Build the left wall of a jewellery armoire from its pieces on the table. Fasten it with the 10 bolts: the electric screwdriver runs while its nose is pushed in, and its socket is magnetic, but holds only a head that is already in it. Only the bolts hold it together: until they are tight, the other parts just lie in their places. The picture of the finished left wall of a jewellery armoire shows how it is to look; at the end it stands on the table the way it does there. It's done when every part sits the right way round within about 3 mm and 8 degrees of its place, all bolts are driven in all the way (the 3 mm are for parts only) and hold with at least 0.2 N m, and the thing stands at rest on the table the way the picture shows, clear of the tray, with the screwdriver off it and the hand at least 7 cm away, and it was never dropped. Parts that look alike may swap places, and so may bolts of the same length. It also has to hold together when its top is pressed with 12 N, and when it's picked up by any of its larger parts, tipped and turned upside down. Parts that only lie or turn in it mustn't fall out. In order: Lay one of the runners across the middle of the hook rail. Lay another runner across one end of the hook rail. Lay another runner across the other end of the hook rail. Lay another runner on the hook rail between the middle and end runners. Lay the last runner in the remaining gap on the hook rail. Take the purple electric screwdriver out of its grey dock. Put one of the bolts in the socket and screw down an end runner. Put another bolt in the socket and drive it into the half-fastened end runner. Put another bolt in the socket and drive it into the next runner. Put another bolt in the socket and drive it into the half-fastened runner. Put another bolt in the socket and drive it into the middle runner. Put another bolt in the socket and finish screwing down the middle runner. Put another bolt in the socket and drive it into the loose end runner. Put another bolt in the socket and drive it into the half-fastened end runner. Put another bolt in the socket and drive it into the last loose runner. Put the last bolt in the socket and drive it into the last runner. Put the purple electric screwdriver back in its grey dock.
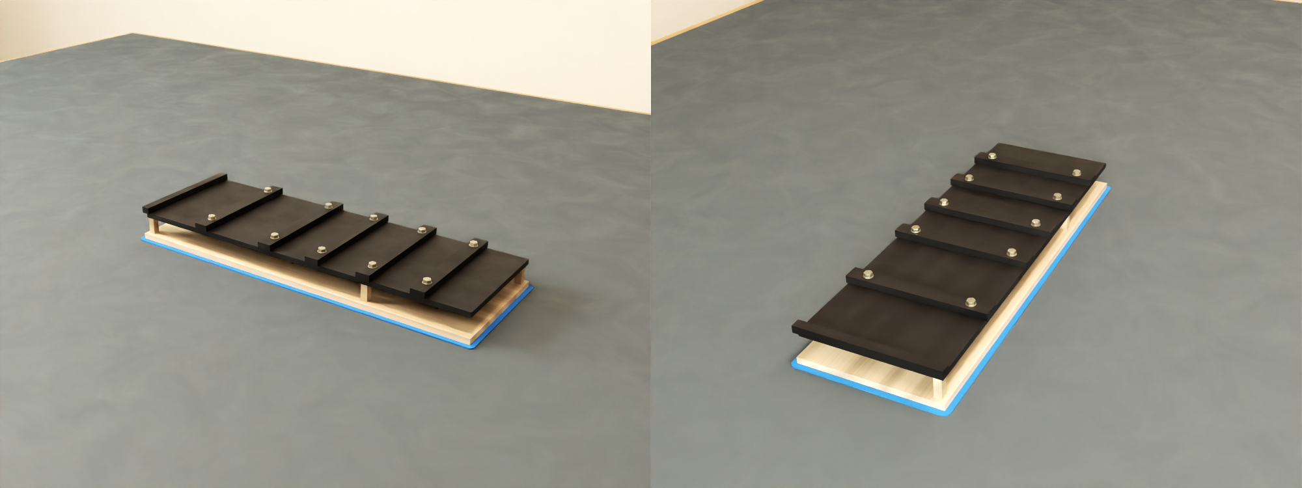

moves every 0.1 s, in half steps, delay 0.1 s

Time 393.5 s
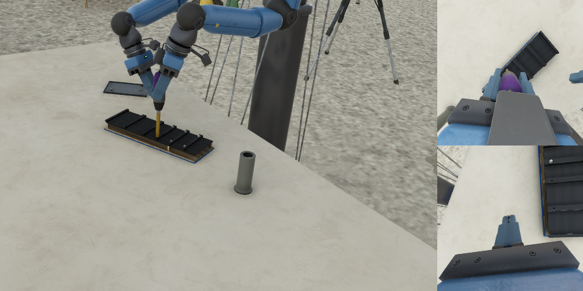C529 R466668629548584476456500410002e484592702 L471645576466594496491501600038e554594626

R520492465472560468500
R519494459469556471500
R522496452470550477500
R526500450478538486500
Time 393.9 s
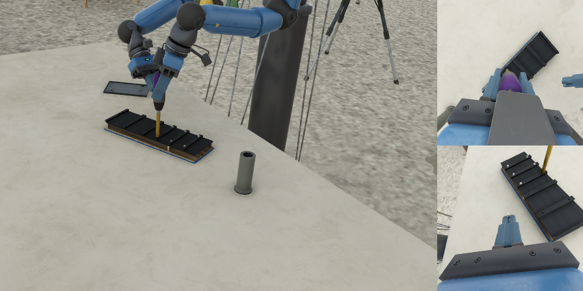C529 R470666621548563440422500438002e489594710 L471645576466594496491501600038e554594626

R523504454488522493500
R519506466494508498500
R509504482
hold
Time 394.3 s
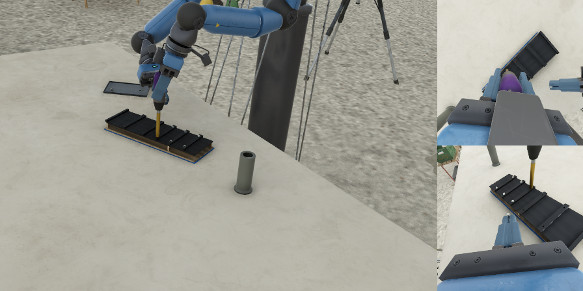C529 R475666611540552425411501454002e491594711 L471645576466594496491501600038e554594626

hold
hold
hold
L500512500
L500514500
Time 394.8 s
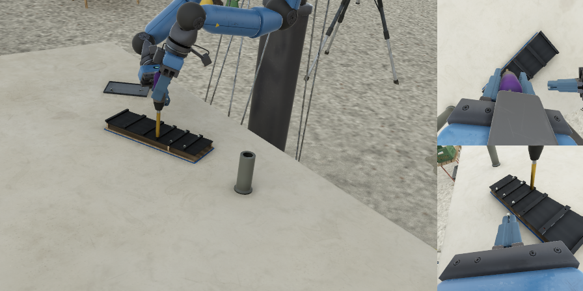C529 R475667611540552425412500453002e491594711 L471645576466594496491501600038e554594626

L500516500
hold
L499518502
L499514502
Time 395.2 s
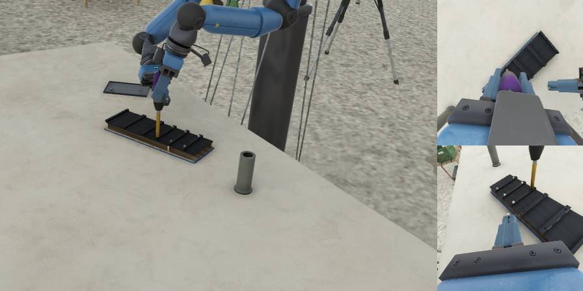C529 R476667611540552425412500453002e491594711 L471645576466594496491501600038e554594626

L503486500
L504454498
L503458500
L502476501
